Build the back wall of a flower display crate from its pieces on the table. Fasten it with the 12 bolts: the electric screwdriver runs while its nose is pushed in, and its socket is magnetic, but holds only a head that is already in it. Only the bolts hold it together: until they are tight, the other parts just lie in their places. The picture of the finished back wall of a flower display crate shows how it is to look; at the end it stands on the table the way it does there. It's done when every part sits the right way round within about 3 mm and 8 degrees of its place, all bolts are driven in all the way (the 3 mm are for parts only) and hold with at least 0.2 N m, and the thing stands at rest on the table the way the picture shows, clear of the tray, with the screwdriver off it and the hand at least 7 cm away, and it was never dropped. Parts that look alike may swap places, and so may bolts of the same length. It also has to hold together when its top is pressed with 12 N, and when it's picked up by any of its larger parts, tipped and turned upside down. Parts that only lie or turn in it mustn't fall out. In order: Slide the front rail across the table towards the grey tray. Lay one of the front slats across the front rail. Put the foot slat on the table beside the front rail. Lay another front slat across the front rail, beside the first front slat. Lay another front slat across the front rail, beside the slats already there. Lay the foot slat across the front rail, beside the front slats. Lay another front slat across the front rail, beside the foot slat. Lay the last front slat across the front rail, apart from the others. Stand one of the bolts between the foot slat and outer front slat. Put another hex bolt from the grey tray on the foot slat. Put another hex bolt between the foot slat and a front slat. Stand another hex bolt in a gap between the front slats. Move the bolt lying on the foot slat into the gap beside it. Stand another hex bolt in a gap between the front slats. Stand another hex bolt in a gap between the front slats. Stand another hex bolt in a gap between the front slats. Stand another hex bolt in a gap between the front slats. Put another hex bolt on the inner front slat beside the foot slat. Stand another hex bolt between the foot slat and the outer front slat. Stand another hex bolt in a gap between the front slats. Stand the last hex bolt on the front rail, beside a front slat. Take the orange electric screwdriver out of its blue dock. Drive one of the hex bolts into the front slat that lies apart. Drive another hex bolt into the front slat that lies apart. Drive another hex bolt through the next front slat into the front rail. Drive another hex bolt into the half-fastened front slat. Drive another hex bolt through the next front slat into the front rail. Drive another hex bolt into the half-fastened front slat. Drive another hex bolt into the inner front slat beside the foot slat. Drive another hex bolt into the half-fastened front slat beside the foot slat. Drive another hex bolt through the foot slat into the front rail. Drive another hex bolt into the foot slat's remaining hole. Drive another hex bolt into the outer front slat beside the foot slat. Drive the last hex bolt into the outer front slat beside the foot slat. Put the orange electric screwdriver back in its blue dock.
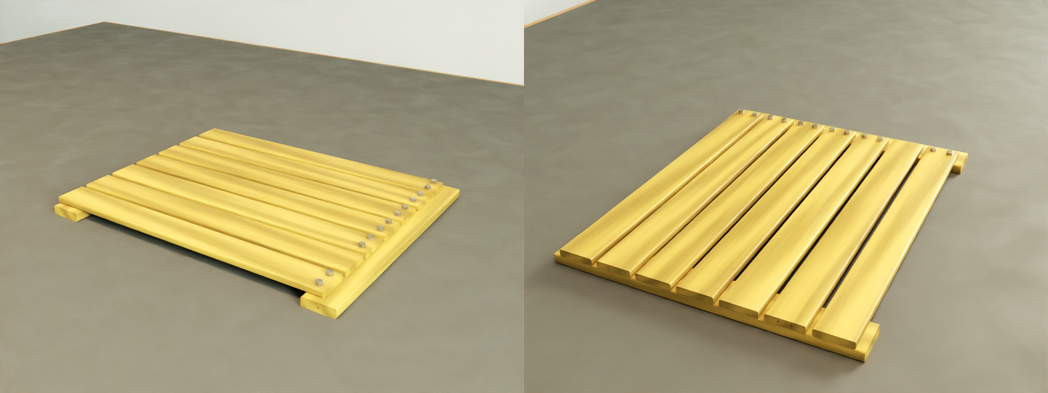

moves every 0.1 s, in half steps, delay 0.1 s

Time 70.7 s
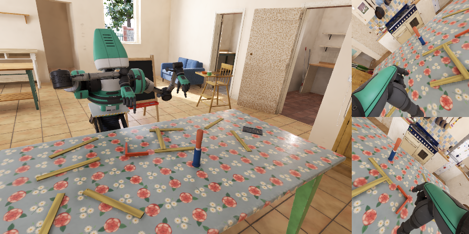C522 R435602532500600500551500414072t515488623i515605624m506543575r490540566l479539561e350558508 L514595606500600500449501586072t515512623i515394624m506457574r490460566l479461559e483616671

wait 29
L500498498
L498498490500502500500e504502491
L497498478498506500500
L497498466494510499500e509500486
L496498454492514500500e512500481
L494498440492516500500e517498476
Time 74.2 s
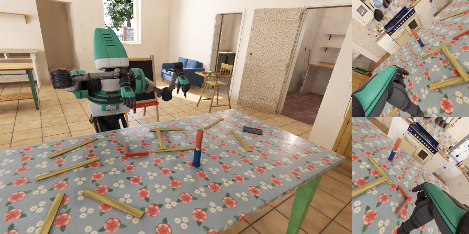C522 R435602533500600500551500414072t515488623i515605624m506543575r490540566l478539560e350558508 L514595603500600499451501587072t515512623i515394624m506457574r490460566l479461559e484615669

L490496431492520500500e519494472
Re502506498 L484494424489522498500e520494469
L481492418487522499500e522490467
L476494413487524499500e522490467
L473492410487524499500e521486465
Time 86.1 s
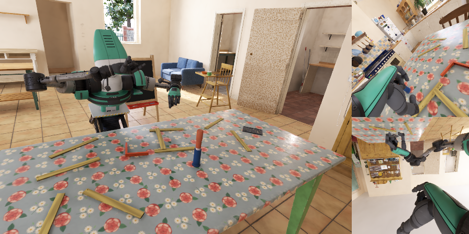C522 R447530516576439476553535577072t515488623i515605624m506543575r490540566l478539560e314564508 L495598533498597474506526596024t517481606i517426607m506457574r490460566l479461559e502594645

R483536408561522516500
R474522403561524508500e483546497
R468536398562528505500e483552497
R460524396563530497500e482542502
R456522405561530491500e480534504
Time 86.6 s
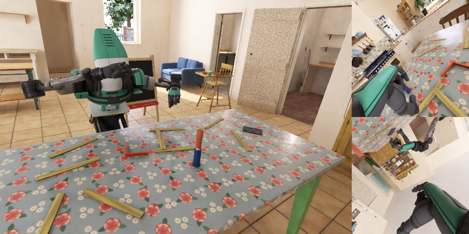C522 R440539489570472434568498573072t515488623i515605624m506543575r490540566l478539560e310573508 L495599533498597474507526596024t517481606i517426607m506457574r490460566l479461559e501593645

R450516417554528487500
R449514425548526484500e483528506
R451512433543524483500
R457510442535522482500e489518506
R461508453527518484500
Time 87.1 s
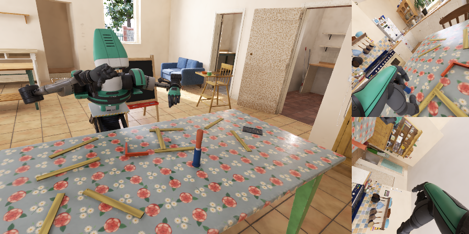C522 R426545467550501413579459545072t515488623i515605624m506543575r490540566l478539560e305581509 L495598533498597474507526596024t517481606i517426607m506457574r490460566l479461559e501593645

R469502468519514486500
R479504478514510491500
R489500488507506494500
hold
hold
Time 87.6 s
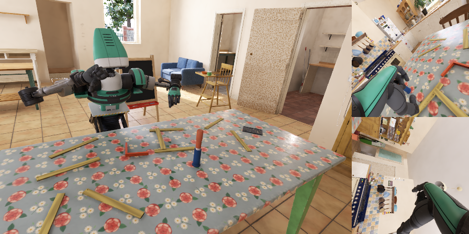C522 R420546460542509410578446531072t515488623i515605624m506543575r490540566l478539560e303585510 L495598533498597474507526596024t517481606i517426607m506457574r490460566l479461559e501593645

R500500502
hold
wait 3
R500500500502500500500
R495506495506502501500
R487518486516504499500
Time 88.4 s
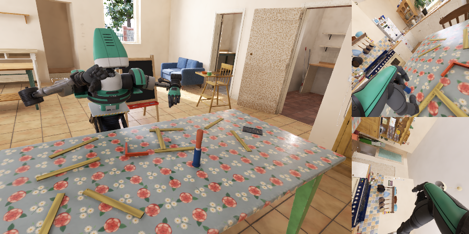C522 R420546460542509410579446531072t515488623i515605624m506543575r490540566l478539560e303585510 L495598533498597474507526596024t517481606i517426607m506457574r490460566l479461559e501593645

R477534476528508498500
R467552468543510499500e487514507
R458570466553512501500e487522507
R453586473562512501500e484524510
R450596486568510504500e481522514
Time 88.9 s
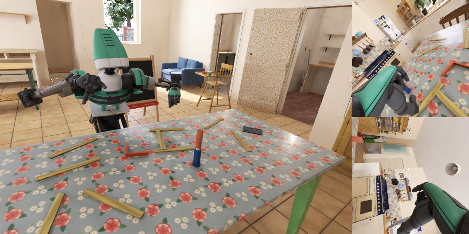C522 R412561453534541416580440503072t515488623i515605624m506543575r490540566l478539560e300587512 L495599533498597474507526596024t517481606i517426607m506457574r490460566l479461559e501593645

R449598502571508508500e479518517
R449598521571504510500e479516517
R452592537568498512500e479518515
R459578547564494511500e482516514
R464560553557492510500
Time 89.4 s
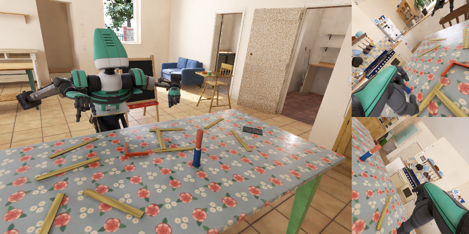C522 R399587458527583451583454468072t515488623i515605624m506543575r490540566l478539560e294592516 L495598534498597474507526596024t517481606i517426607m506457574r490460566l479461559e501593645

R470542551547490509500e486506511
R476528544534492507500
R484518532523494503500
R493506516513496501500e498504502
hold
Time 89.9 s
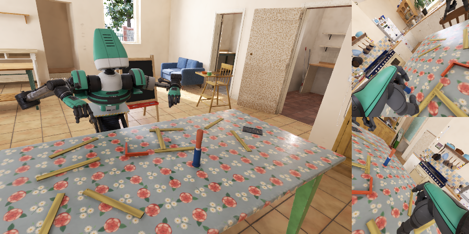C522 R392599471524596489588474460072t515488623i515605624m506543575r490540566l478539560e290593519 L495598533498597474507526596024t517481606i517426607m506457574r490460566l479461559e501593645

R500500500
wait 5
Rt500503501i500491502
Rt500508502i500486502
Rt500511501i500484497
Rt500512500i500488492
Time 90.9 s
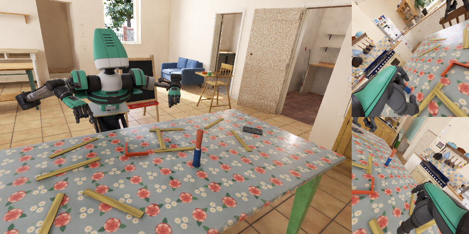C522 R392599471523597490588474460068t515489623i515600625m506543575r490540566l478539560e291594519 L495598533498597474507526596024t517481606i517426607m506457574r490460566l479461559e501593645

Rt500509498i500489486
Rt500509493i501489486
Rt500512486i501491491
Rt501511484i501497496
Rt500510488i500499499
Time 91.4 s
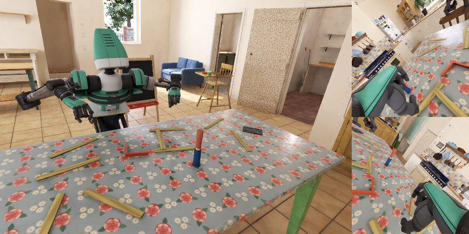C522 R392599471523597490588474460035t516510618i516576609m506543575r490540566l478539560e291594519 L495598533498597474507526596024t517481606i517426607m506457574r490460566l479461559e501593645

Rt499501502i500496499m500500499l500500499
Rt500507503i502489497m500500497r500501498l501500497
Rt500512498i502486495r500500497
Rt501513494m500500497r500500497l501501497
Rt500497496i498509503m500500502r500500502l500500502
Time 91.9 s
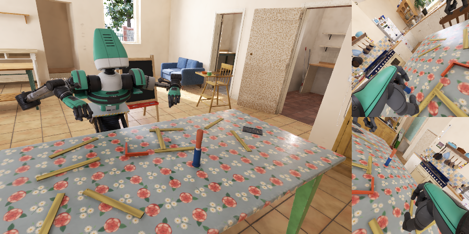C522 R392599471523597490588474460017t516523610i518565605m506543572r490540564l479539558e291594519 L495598533498597474507526596024t517481606i517426607m506457574r490460566l479461559e501593645

Rr500500502l500500502
Ri498511503r500500502
Rr500500501l500500501
hold
hold
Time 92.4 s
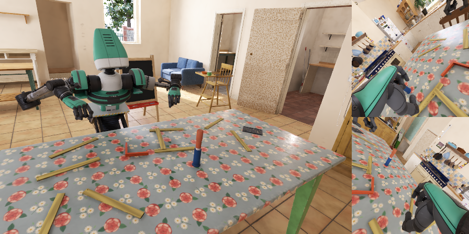C522 R392599471523597490588474460024t516520606i516575608m506543574r490540566l479539560e291594519 L495598533498597474507526596024t517481606i517426607m506457574r490460566l479461559e501593645

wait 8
B500505502
B499515506
B497526511
B496536516
B496545520
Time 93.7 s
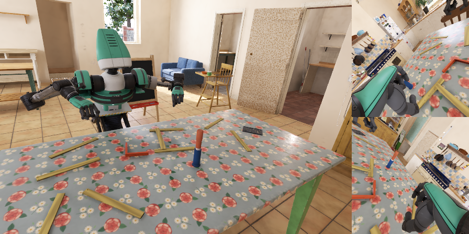C522 R398599474524597491589474462024t516520606i516575608m506543574r490540566l479539560e297594521 L500598538499597475505525597024t517481606i517426607m506457574r490460566l479461559e506593651

B495551522
B495555524
B495556525
B494555524
B494552522
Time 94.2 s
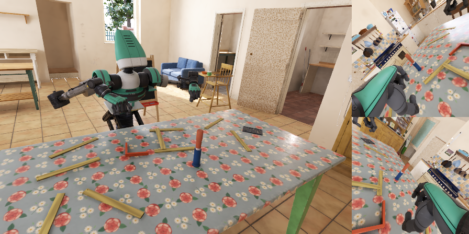C522 R437599497524597492592474470024t516520606i516575608m506543574r490540566l479539560e327594532 L532599570501597474496526597024t517481606i517426607m506457574r490460566l479461559e524593678

B496547520
B497538517
B497528513
B498517508
hold
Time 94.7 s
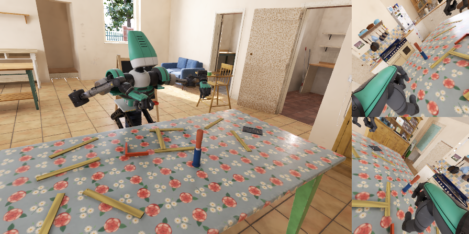C522 R461599514524597494594475476024t516520606i516575608m506543574r490540566l479539560e352594543 L552599593502597474490526596024t517481606i517426607m506457574r490460566l479461559e538593703

hold
hold
R500500500
hold
hold
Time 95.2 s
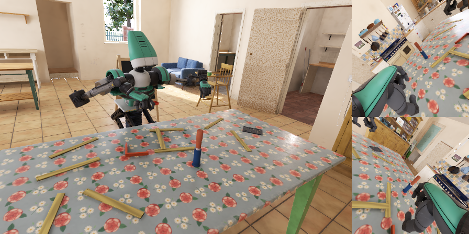C522 R461599514525597494594474476024t516520606i516575608m506543574r490540566l479539560e353594544 L552598593503597474490526596024t517481606i517426607m506457574r490460566l479461559e539593704

hold
hold
hold
hold
hold
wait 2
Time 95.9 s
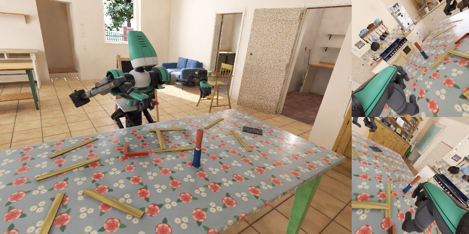C522 R461599514525597494594474476024t516520606i516575608m506543574r490540566l479539560e353594544 L552598593503597474490526596024t517481606i517426607m506457574r490460566l479461559e539593704

hold
R500502502
R506512507500496502500
R513524512499492506500
R520542518500488510500
R528558525501482514500
R534572534500478518500
